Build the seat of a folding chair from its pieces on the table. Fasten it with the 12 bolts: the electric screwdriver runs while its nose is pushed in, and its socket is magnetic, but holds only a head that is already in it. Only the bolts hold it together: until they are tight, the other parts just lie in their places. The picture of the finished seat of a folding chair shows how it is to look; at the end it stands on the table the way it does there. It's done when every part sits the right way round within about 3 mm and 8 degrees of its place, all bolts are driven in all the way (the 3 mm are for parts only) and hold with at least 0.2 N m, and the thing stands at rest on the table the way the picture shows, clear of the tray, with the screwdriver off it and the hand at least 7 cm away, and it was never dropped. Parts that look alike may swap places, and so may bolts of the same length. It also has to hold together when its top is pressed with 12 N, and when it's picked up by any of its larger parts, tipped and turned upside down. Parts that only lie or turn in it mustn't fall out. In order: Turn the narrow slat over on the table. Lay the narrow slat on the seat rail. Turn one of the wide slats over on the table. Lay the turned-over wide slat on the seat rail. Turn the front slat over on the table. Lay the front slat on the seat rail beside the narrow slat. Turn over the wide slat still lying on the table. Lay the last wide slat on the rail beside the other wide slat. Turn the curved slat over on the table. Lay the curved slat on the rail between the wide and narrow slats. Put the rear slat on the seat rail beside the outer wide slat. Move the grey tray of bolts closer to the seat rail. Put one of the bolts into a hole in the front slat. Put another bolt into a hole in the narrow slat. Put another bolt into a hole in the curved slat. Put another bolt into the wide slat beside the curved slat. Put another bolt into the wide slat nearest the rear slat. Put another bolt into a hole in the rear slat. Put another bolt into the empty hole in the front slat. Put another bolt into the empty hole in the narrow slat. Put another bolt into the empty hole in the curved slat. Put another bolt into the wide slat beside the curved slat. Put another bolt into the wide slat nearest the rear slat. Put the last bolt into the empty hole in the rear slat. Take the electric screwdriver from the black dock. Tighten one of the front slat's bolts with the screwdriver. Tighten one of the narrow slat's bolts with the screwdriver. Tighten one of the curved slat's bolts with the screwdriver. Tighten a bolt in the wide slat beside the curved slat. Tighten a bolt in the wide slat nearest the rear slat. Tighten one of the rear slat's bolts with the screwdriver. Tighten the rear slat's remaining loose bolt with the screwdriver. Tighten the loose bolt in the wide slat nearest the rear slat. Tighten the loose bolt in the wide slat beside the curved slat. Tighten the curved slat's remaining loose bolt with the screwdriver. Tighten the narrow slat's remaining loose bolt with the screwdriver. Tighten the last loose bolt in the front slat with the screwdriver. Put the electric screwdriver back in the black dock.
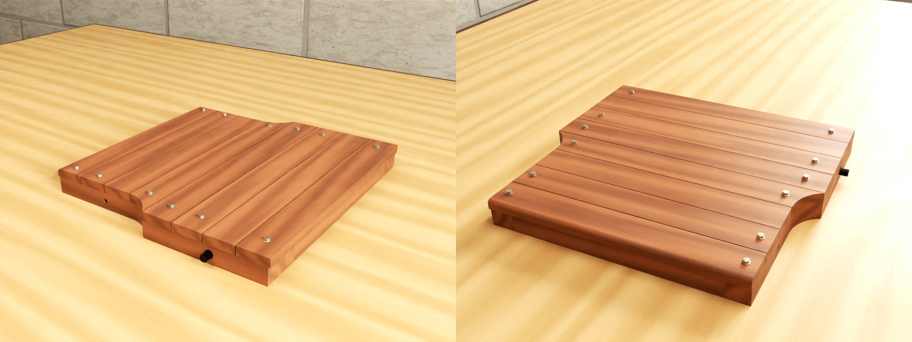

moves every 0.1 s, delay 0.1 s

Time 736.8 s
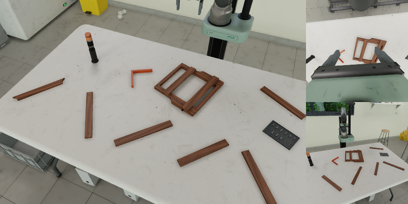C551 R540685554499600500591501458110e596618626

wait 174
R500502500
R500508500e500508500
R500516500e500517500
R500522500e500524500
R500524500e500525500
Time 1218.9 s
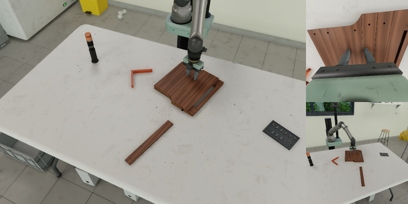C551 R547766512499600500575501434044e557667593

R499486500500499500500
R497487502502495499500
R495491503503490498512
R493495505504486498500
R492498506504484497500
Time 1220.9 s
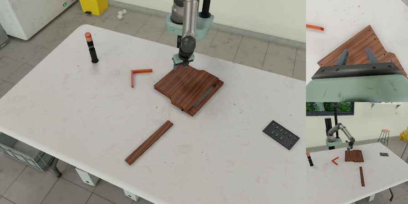C551 R529756522487594531594501535056e545670590

R488498505505483502500
R489498505505483503500
R489497505504483503500
R490497504504484503500
R491497503504486503500
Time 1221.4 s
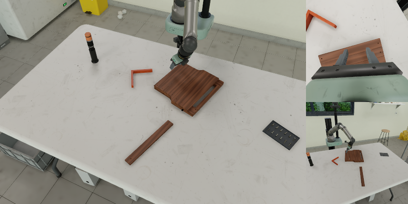C551 R523755525472591532577501564056e545669590

R494498502503489502500
R496499501501493502500
R498500501e505499501
hold
hold
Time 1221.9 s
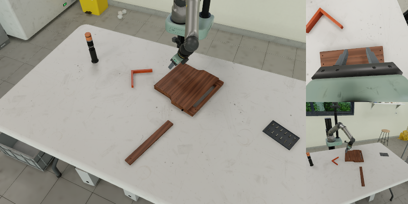C551 R521754526465588531567501574056e547668592

hold
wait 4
B500504500
B500514500
B500528500
B500541500
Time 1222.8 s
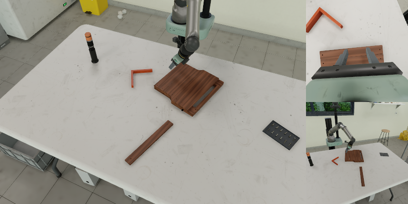C551 R522754525465588531567501574056e550668591

B500551500
B500557500
B500560499
B500560499
B500556500
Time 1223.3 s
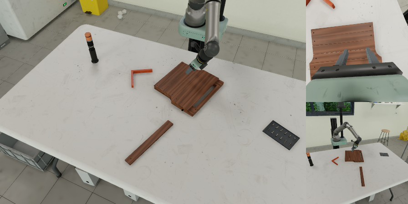C551 R545754515465588531567501574056e575668579

B500548500
R499500500 B500538500
B500526500
B500512500
hold
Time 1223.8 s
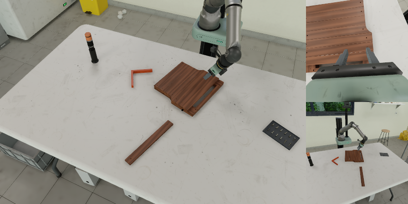C551 R569754503465588531568501574056e597668569

hold
hold
hold
hold
hold
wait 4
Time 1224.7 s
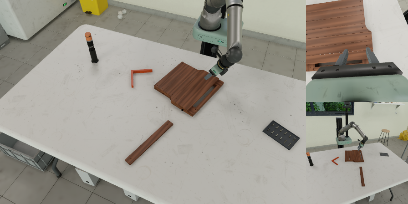C551 R570754503465588531568501574056e597668568

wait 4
R494501494501496501500
R487502487502491502500
R481503481503487503500
R477502477503484504500
R475503475502483505500
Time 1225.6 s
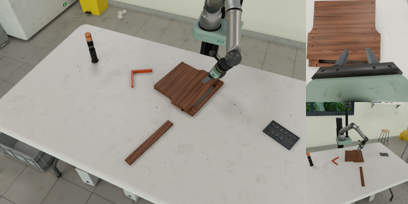C551 R565755498459587529558501581056e596672565

R476503475502483505500
R476502475502483505500
R475503474502482505500
R475502474501482506500
R475502473501483506500
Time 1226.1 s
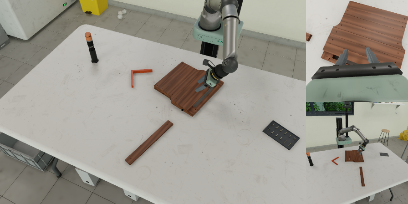C551 R550756482443581515526500597056e593681560

R476502472500483505500
R476504472500483505500
R477503473499482506500
R477504472499482506500
R477503473499483505500
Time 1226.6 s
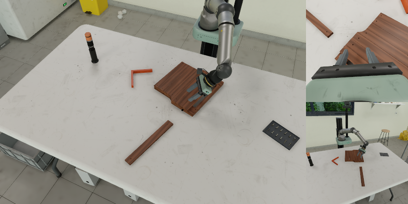C551 R539758469433575497496501600056e590688556

R476504473499483505500
R477502473498482506500
R478502472498482505500
R479502471497483505500
R478502472497483505500
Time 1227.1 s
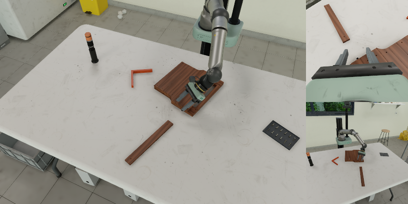C551 R525759452431567471461500592056e583695554

R479502472497482505500
R479501472496482504500
R480502472496482504500
R481503474496483504500
R486506482497488503500
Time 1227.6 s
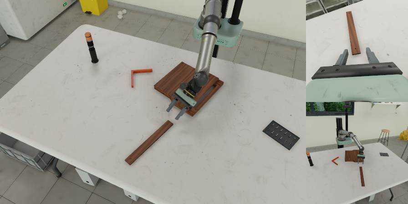C551 R513761437440559446434500575056e573704553

R492509490498494501500
R497507496499497500500
R499504499
hold
hold
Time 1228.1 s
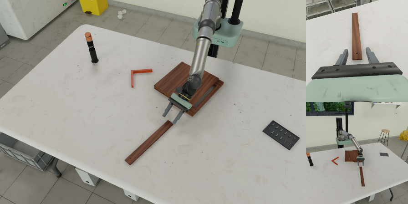C551 R510764433444557440427500568056e568711553

hold
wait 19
R501507499
R501515499
R500518499
R499515499
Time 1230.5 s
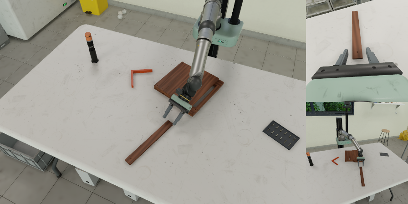C551 R510767433444557440427501568056e568713553

R499509499
hold
hold
R500500500500500500466
hold
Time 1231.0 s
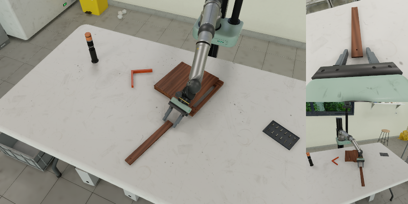C551 R510771433444557440427501568056e568717553

hold
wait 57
R500499500
R500494500
R500489502
R499487509499502500500
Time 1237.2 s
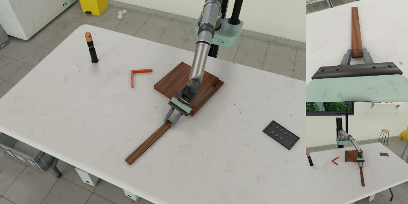C551 R510770433444557440427501568035e568716553

R498488518500506500500
R497486532500510501500
R494486544500513501500
R492485551500515500500
R491489552500517500500
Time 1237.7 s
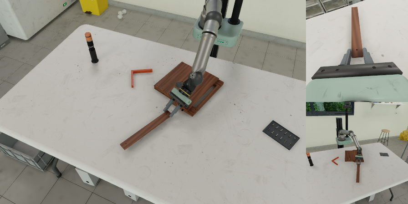C551 R509764444437556446435501576035e576696555

R492491552500517500500
R493493553501516500500
R493494555501516500500
R493496554500517500500
R493498554501517501500e517487507
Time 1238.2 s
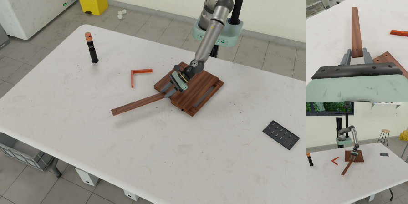C551 R504758475424557469463501593035e588679561

R492500554501516501500
R493501554500516500500
R494503554500517500500
R494504554501517500500
R494506554501516500500
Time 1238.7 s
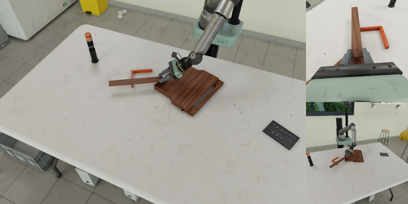C551 R499758505418557494494501600035e595672565

R494508555501516500500
R495509554500516501500
R494511553500516501500
R494512551501516500500
R495515546501514500500
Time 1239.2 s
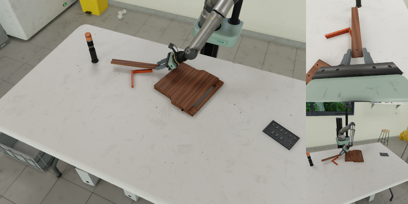C551 R496761532419556517521501598035e595669567

R496517540500512500500e497509494
R498516525500508500500
R499514510
R500509502501501500500
hold
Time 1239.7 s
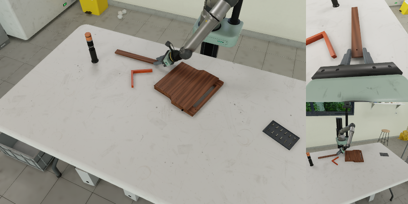C551 R494770552425557534541501591035e593673565

hold
R500500500
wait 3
R500500500500500500519
hold
hold
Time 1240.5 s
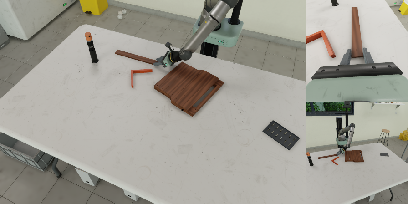C551 R494771552425557534542500591052e593673564

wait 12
R500499500
R500493500
R499487500
R493487503498500497500
R485490507496500492505
